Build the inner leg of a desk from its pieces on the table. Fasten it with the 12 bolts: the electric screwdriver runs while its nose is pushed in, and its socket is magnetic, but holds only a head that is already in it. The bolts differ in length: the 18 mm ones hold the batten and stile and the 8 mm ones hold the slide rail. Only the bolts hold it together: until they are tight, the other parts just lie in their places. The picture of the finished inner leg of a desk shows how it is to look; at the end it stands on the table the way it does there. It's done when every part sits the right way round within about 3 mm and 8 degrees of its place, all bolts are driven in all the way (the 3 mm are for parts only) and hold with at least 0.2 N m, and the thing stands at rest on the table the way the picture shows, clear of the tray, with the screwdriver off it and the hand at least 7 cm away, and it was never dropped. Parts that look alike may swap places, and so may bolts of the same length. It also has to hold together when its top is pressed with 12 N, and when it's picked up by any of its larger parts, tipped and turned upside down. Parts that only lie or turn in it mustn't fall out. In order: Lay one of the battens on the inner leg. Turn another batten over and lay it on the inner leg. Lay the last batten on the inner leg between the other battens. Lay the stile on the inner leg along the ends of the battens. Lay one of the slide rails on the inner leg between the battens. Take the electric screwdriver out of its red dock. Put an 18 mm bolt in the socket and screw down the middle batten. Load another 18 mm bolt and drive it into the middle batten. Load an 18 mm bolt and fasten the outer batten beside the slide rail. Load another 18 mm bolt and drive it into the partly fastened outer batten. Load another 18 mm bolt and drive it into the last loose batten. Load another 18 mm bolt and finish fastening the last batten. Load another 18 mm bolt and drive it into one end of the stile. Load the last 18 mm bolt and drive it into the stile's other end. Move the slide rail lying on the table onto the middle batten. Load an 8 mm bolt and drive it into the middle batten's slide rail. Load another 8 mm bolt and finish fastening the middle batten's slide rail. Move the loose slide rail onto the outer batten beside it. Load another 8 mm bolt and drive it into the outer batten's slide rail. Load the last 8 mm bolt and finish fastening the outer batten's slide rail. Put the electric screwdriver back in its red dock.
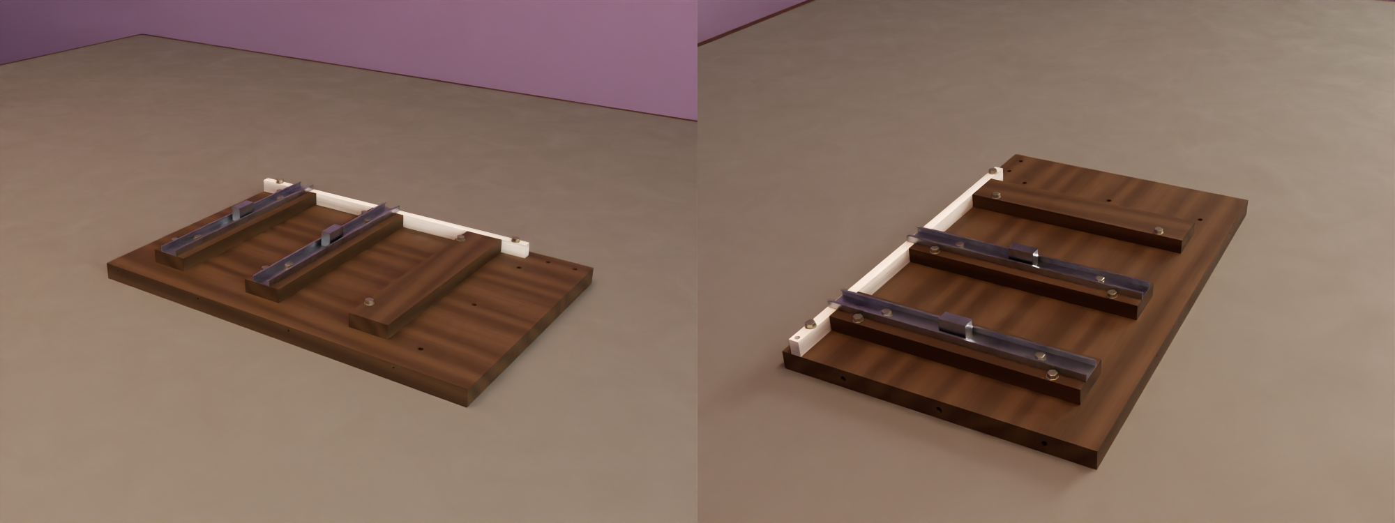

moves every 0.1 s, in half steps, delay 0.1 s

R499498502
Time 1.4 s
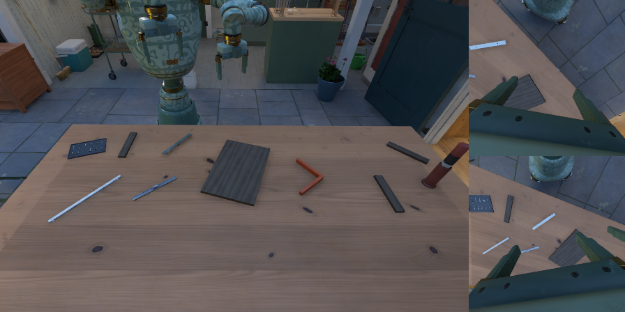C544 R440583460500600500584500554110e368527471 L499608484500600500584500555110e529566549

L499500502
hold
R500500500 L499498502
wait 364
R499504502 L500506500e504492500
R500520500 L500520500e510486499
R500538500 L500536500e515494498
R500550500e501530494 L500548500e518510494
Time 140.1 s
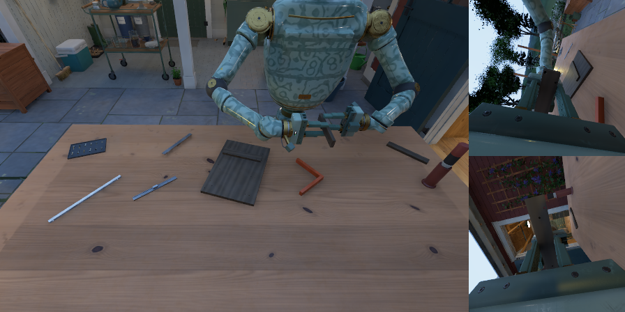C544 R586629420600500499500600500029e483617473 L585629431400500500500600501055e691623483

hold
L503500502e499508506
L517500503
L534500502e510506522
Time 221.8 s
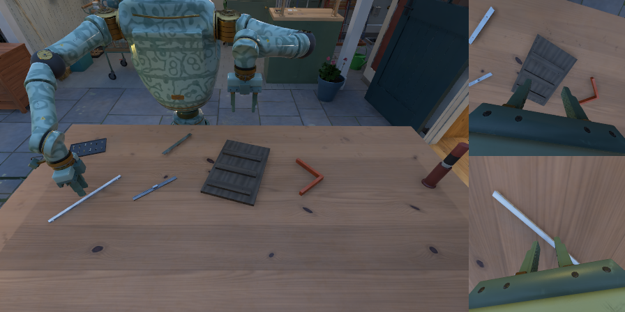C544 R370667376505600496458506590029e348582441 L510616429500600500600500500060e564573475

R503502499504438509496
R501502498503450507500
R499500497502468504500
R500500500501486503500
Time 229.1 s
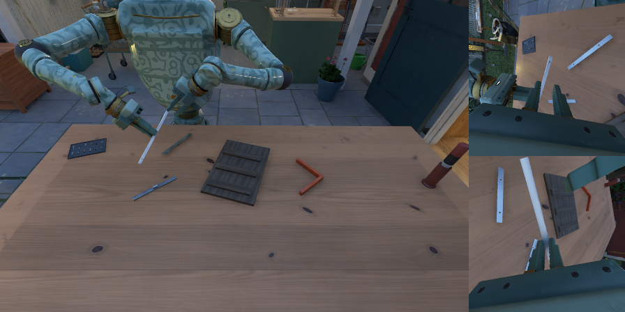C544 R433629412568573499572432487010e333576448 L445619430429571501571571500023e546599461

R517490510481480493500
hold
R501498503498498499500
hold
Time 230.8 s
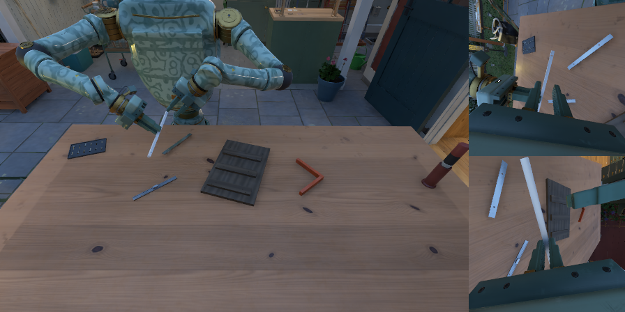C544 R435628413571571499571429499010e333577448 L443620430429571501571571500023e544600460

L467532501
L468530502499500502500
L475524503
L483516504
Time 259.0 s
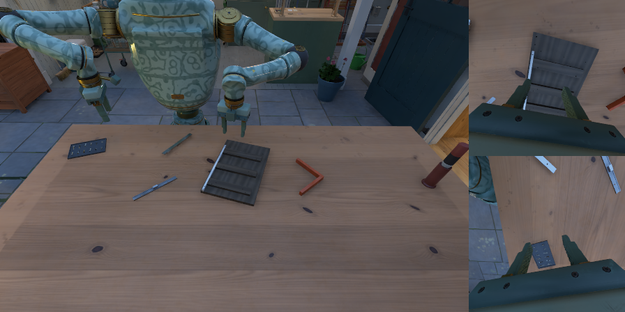C544 R386629436503600505530504405059e320557459 L505638427500600499596500471061e561583473

R585540522503472495500e562516442 L553428505
R588540521502470492500 L552430506
R592540522502470492500 L551430505503500499500
R591538523502470492500 L542438505503500499503
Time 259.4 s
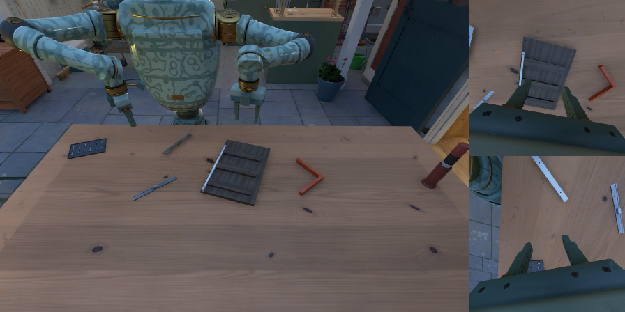C544 R406638440505599509551505414059e335562447 L516622428500600499596500471061e567575480

R584538524501472494500 L531460503
R582538520501472494500 L516478501500500500496
R585540519502470492500 L507490500
R586538520501470491500 L502498501
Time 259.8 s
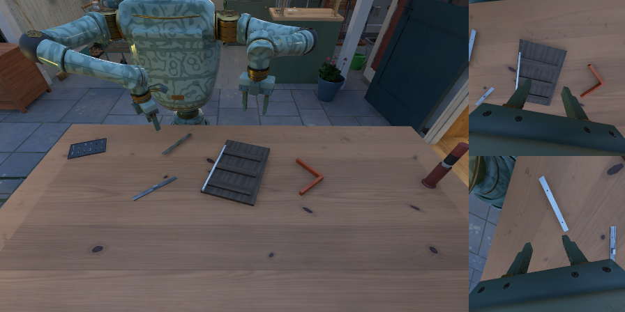C544 R424646444507599512568504427059e352569439 L520616429500600500596500471060e568572482

R582534520501474491500
R568528516500478493500
R548522510500484496500
R529512506499490497500
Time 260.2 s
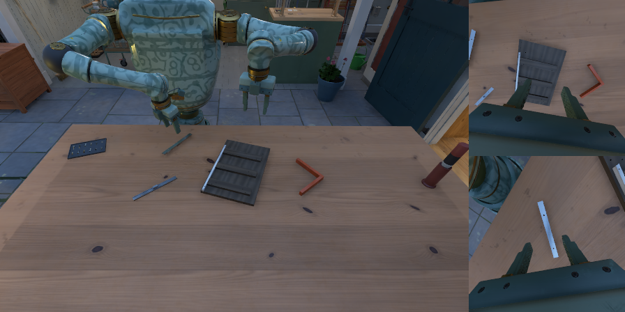C544 R439653448509599514580502439059e365575436 L520617429500600500596500471060e568572482

R512504503499496497500
hold
hold
hold
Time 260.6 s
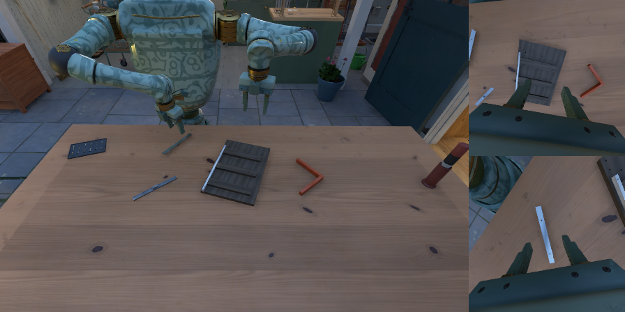C544 R440653448510598514581500441059e367576436 L520617429500600500596500471060e568572482

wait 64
R499500502500500500494
R502510508496500502500
R507524519492500505481
R513540529489498507500
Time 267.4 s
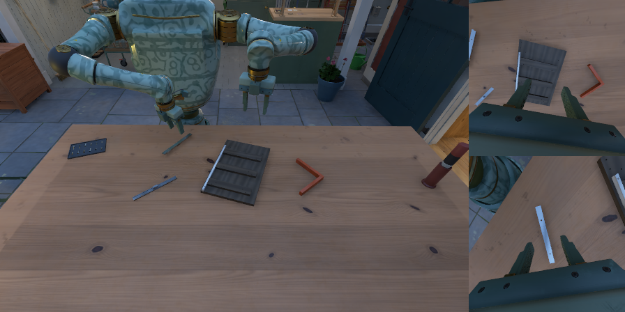C544 R441655449509599512581500441040e369577436 L520616429500600500596500471060e568572482

R517554537484498511491
R516552538484500511500
R512540531488500509500
R506522518492498505500
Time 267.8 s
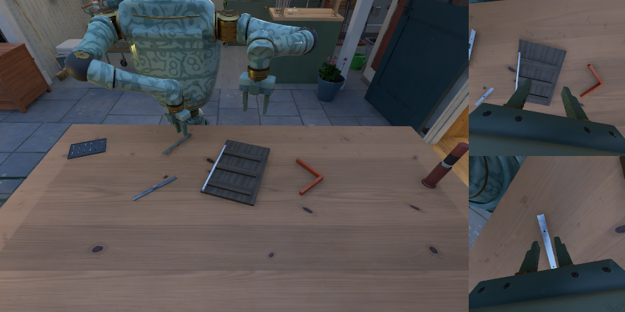C544 R444666456501600502581500441030e381581436 L520617429500600500596500471060e568572482

R502508508
hold
hold
R500498500
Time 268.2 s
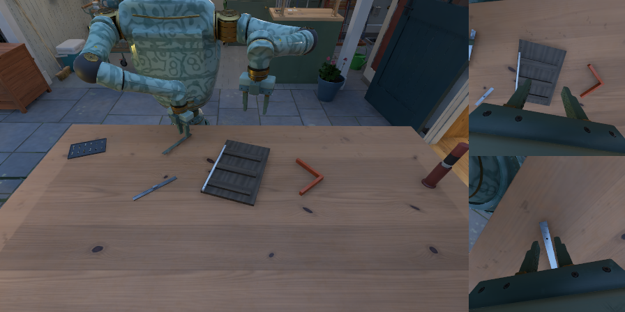C544 R445668458500600500582500442030e383582437 L520617429500600500596500471060e568572482

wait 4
R500504500
R502514501
R501522503
R501526503
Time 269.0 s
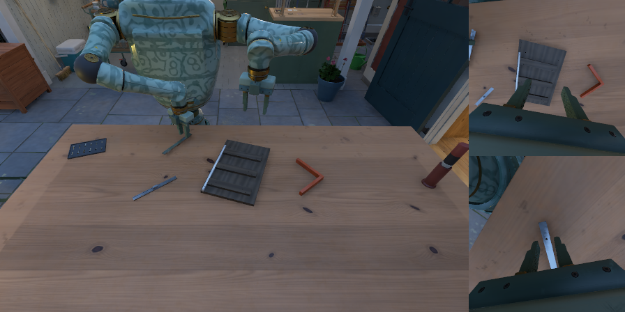C544 R445670458500600500582500442030e384584437 L520617429500600500596500471060e568572482

R501522503
R502512501
R502506501
hold
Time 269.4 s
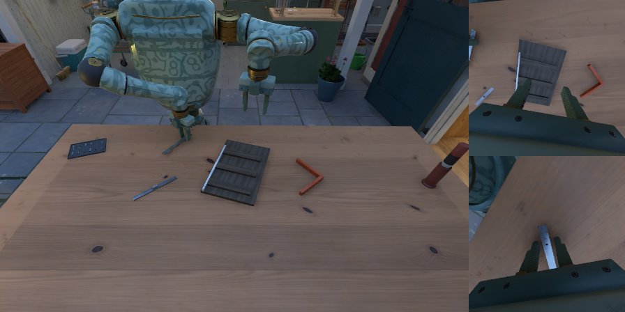C544 R445674458500600500582500442030e384586438 L520617429500600500596500471060e568572482

hold
R500498500500502500470
hold
hold
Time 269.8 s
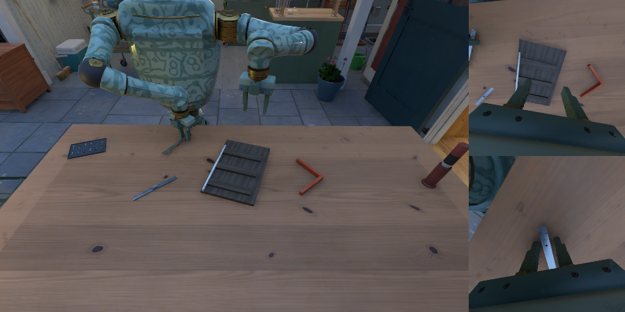C544 R445674458500600500581500442014e384586438 L520617429500600500596500471060e568572482

hold
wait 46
R499498502 L499500502500500500503
R499496502 L490502501500498507500
R500490500 L477504500499498516492
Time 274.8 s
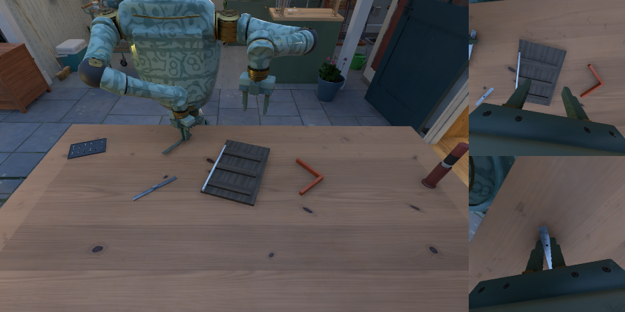C544 R445674458500600500581500441014e384586438 L519617429498600500596502471063e568573482

R500474500 L450512497501494533500
R499456502 L424520498502490550493
R499442497499506497500 L412522498503490560500
R500436493501514491500 L411518499503490563495
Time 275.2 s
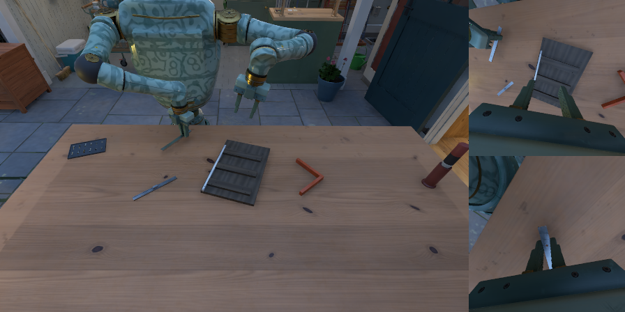C544 R445665458501600500580499440014e383580436 L505621428466594501591534477048e568576484

R496448483503526483500 L411516499503490563500
R494464475506538475500 L411518499506490562494
R496476469509550470500 L411516499509490566500
R497478467511556467500 L410512501509490569495
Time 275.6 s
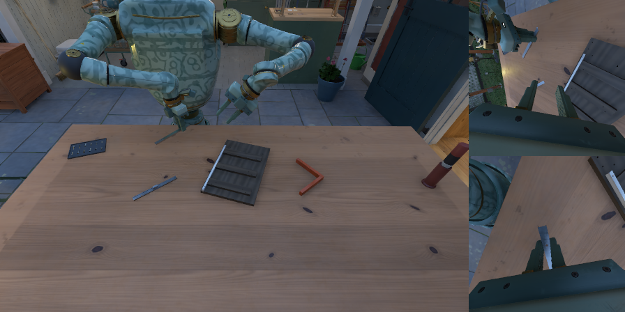C544 R444656453518598501560490420014e368581436 L486625428427568502567572486037e568584486

R495478466515556464500 L413510500509492566500
R495478466519554462500 L418512499510492565495
R496478465523554463500 L421512498511494563500e461596499
R495476466526554465500 L425512496510496560500e442618507
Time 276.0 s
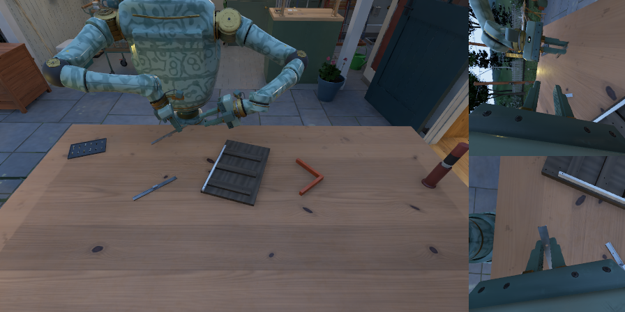C544 R443651445544590501519492402014e348590443 L468627428404527501527596495027e562600485

R495476466529550464500 L424508498508498547500e431616509
R495476466532548463500 L419504502505498534500e428600507
R493476465537546462500 L433500501503498518500e441570504
R494474464539544463500 L455500501501498506503e460542504
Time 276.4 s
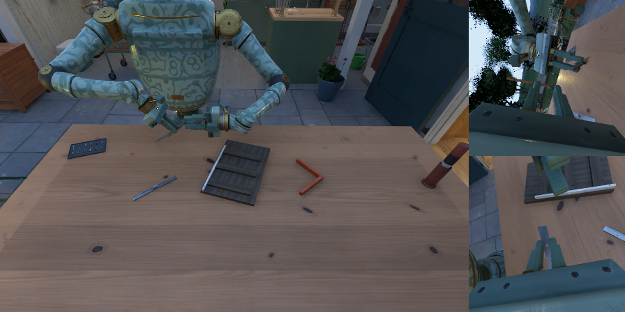C544 R442646438567574501483517403014e335600454 L452628428400501501501600500027e548621487

R496474465542540462500 L478500501
R495474466544538463500 L494500501500500500496
R493474465548534464500
R492474467551530463500 L499498502
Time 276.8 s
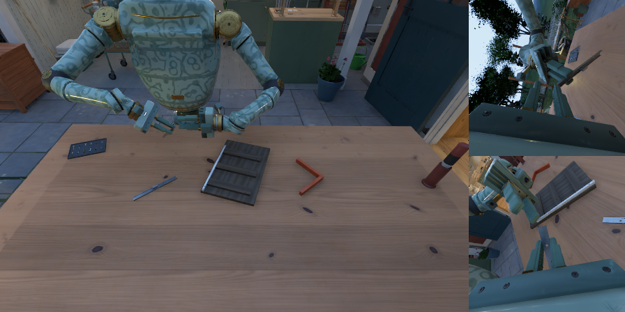C544 R441640430585553501467554423014e330607463 L449629428400500501500600500025e546623487

R492474467551526463500
R491476469550522465500
R490476470551520466500
R488474469554516465500
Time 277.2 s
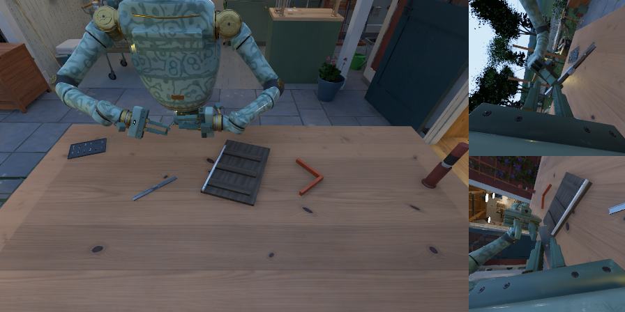C544 R439635423596529500474586456014e330615469 L449628428400500501500600500025e546623487

R488472469555512464500
R491472469554508465500
R494478475543506472500
R496484483528504482500
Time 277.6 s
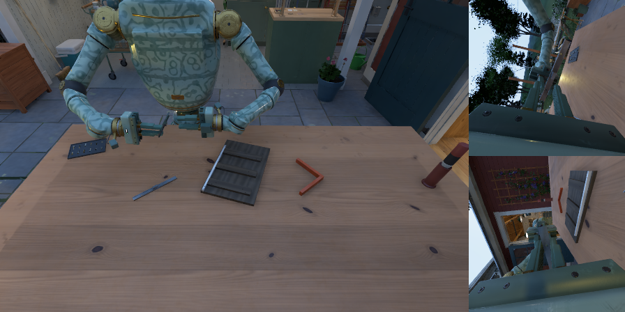C544 R436630417600504500496600493014e335621472 L449628428400500501501600500025e546623487

R497492493515502491500
R498498499
hold
R502498501
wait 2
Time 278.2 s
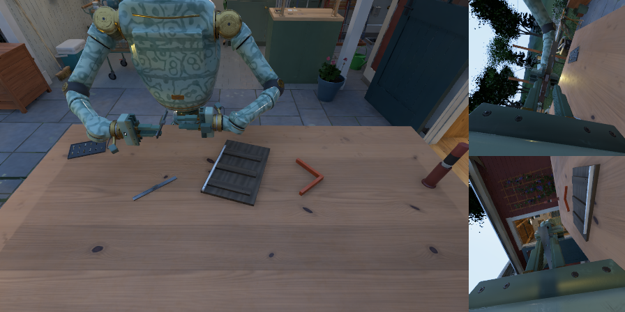C544 R436629416600500499500600500014e336622472 L449628428400500501500600500025e546623487

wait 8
L493500500
L483500501
L471500501
L461498502
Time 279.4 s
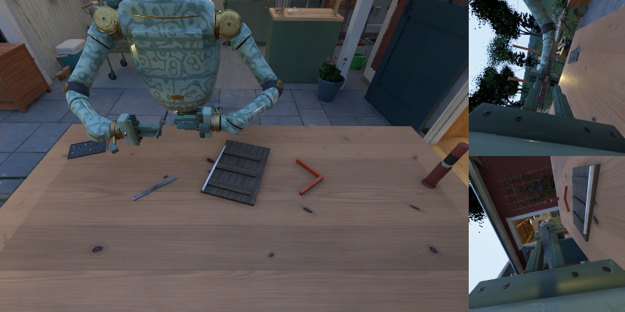C544 R436629416600500499500600500014e336622472 L446629428400500501500600501025e544624486

L457498502
L458500503
L468500502
L483500501
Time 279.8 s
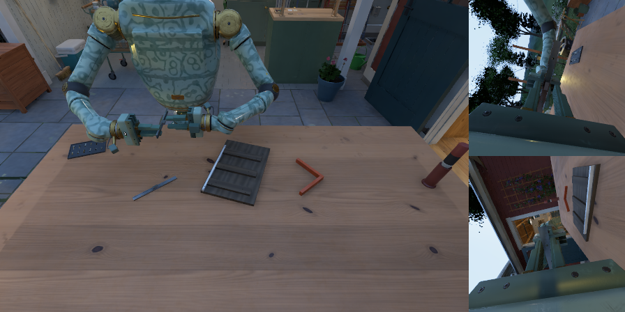C544 R436629416600500499500600500014e336622472 L437629428400500501500600500025e539626483

hold
hold
L500498500498500499475
hold
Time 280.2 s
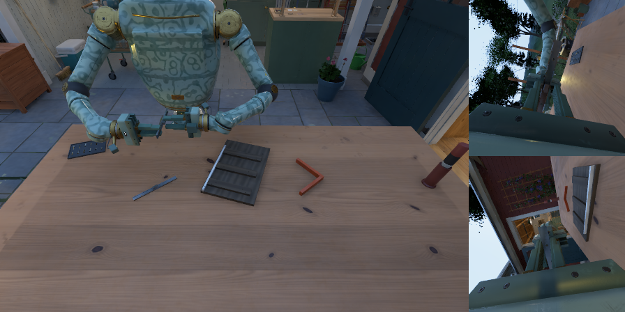C544 R436629416600500499500600500014e336622472 L436629428400501501501600500014e539627483

hold
R500498500501500498500
hold
hold
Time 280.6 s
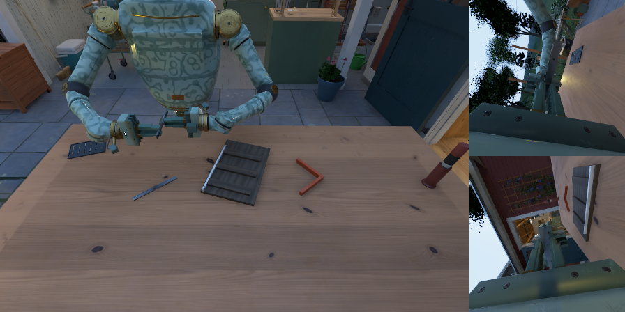C544 R436629415600500499500600500014e336622472 L436629428400501501501600500006e539626482

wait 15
R499498502500500500526
hold
hold
hold
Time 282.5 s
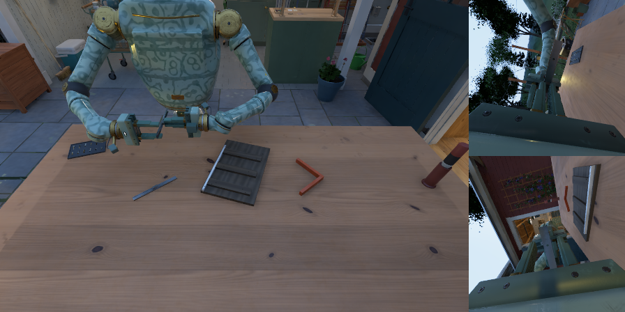C544 R436628416600500499500600500040e336622472 L436629428400501501501600500006e539626483

R492500502
R477500502
R452500501
R426498502500500504500
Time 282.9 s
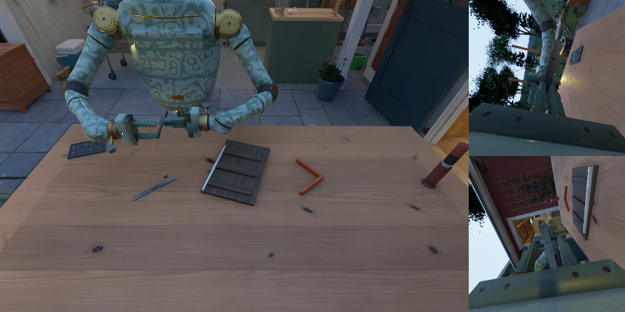C544 R431628416600500499500600500040e333621474 L437629428400501501501600500006e539626482

R412496505501500514505
R411494511501498529500
R413492515501498545500 L506502499497500498500
R416488519500498561500 L513508494487500490500
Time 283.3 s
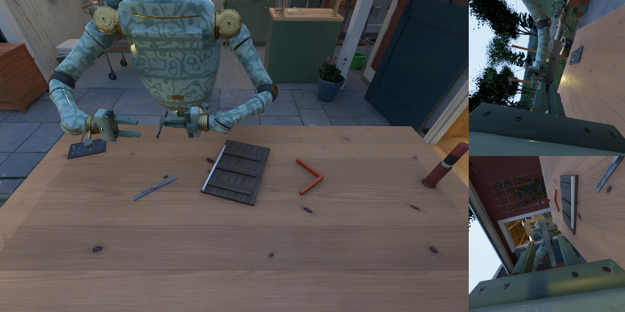C544 R412627418598520499480598501045e318608478 L437629428400501501501600499006e539626482

R414486522499498570504 L527514486477502481500
R410484524500500573500 L539522479466504472500
R405484524500500573503 L549528474456508464500
R402482522500500573500 L558532470451512458500
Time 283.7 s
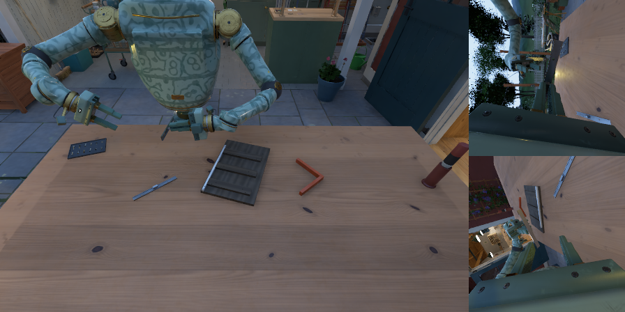C544 R392624423575566499434575501052e307586480 L445634424402521501520595474006e543621479

R403480520501500571503 L564532469450516455500
R407478521500500568500 L564532472453520455500
R409478519501498567504 L564532472456524454500
R407476518501498567500 L567530468456528454500
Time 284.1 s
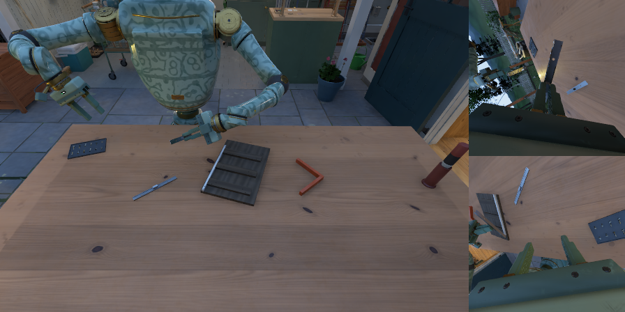C544 R372620427534594500406534501059e305575480 L458641417415552501541568439006e548613475

R421476515501500559500 L565528467459530456500
R443482509501500545500 L562526468462532458500
R466490505500500526500 L561526469465536457500
R485496502502500513500 L562526468468540457500
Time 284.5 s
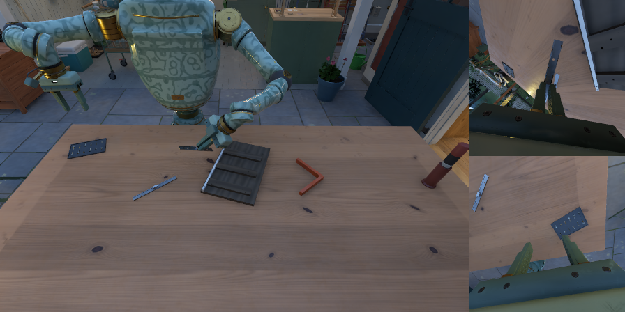C544 R359616430503600500400503501059e305570479 L472647409436577501538533413006e548607469

L567526468471542456500
L570528470473544455500
R502498501 L572528471479548454500
L568524469483550455500
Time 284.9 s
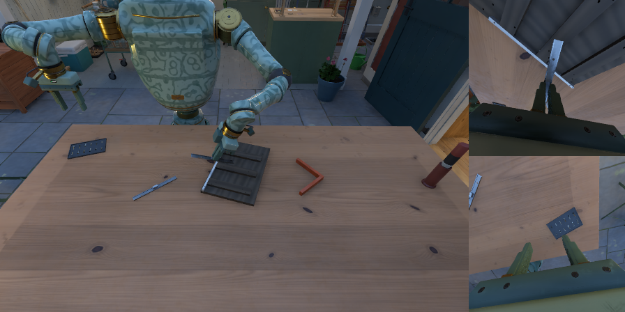C544 R358616430500600501400500501059e305569478 L488653402464593501512505401006e546603463

L564522469487548457500
L560520471489546460500
L551514478492540467500
L537510485497528475500
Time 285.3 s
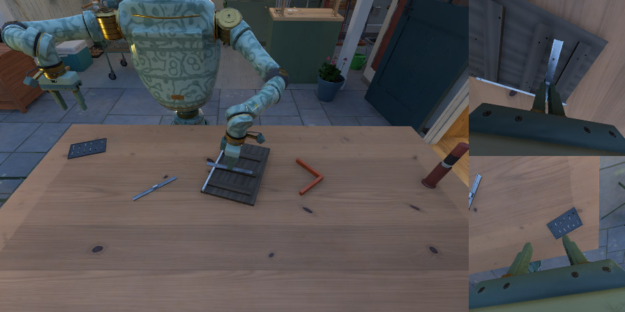C544 R358616430500600501400500501059e305569478 L501657396493600500478499403006e541601458

L521508492498516485500
L507504497
L500500500501502498500
hold
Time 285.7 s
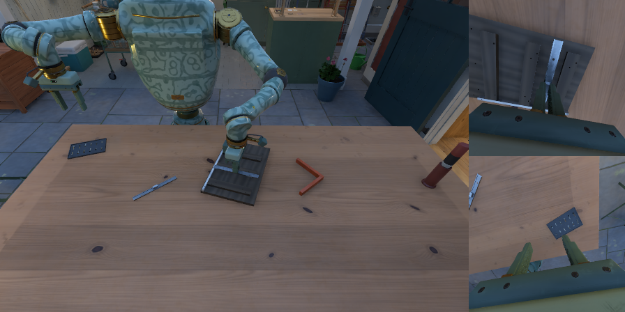C544 R358616430500600501400500501059e305569478 L504658395500600500470500404006e540601457

hold
hold
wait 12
L500502500
L502512501
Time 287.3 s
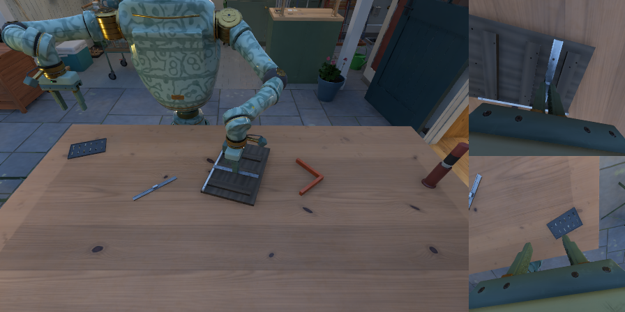C544 R358616430500600501400500501059e305569478 L504659394500600500470500404006e540601457

L501524503
L499534502
L500536500
L500530500
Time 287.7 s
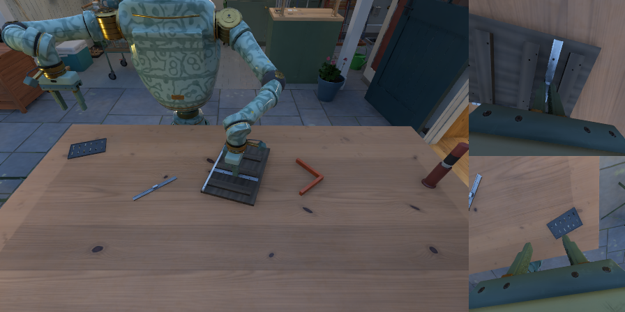C544 R358616430500600501400500501059e305569478 L504665395500600501471501404006e538604458

L499522502
L499512502
L502506501
L500502500
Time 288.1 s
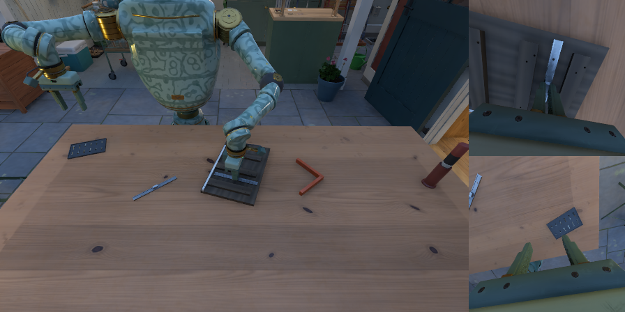C544 R358616430500600501400500501059e305569478 L504669395500600500470500404006e537605458

hold
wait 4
L502500501
L502502501
hold
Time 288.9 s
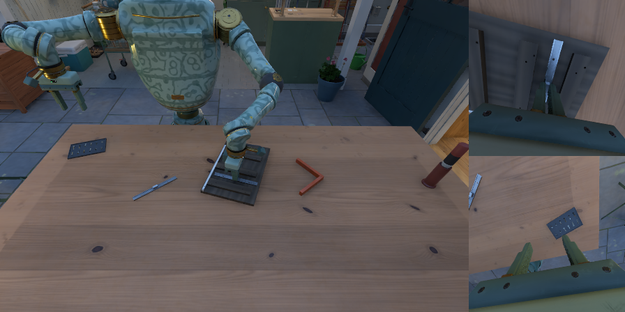C544 R358616430500600501400500501059e305569478 L504669395500600500470500404006e537606458

L499502502
L499506502
L499508502
hold
hold
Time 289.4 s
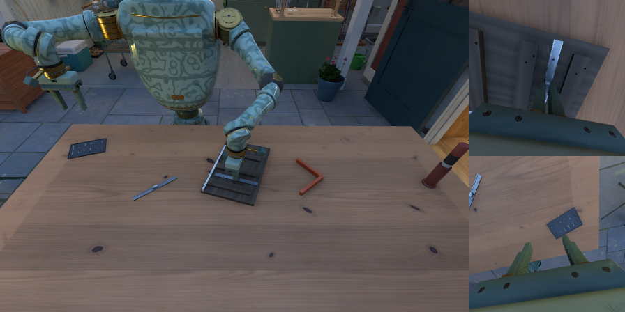C544 R358616430500600501400500501059e306569478 L504669395500600500471500404006e537606458

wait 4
L499506502
L499504502
L499502502
L499502502500500500514
hold
hold
hold
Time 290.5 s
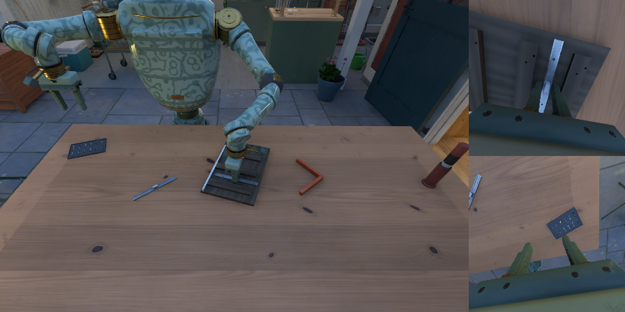C544 R358616430500600501400500501059e305569478 L504670395500600500471500404020e537606458

hold
L500494500
L500486500500500500519
L502474501
L501462503500500500533
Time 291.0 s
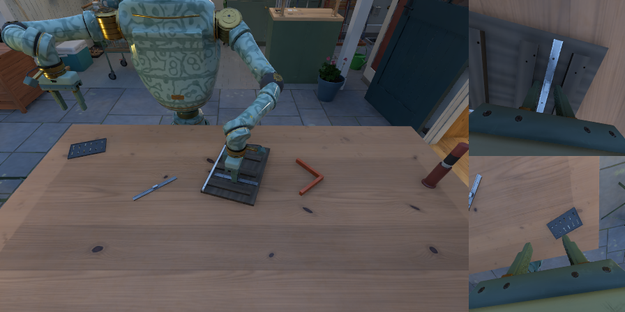C544 R358616430500600501400500501059e305569478 L504667395500600500470500404039e538605458

L501458503
L499460502
L499472502
hold
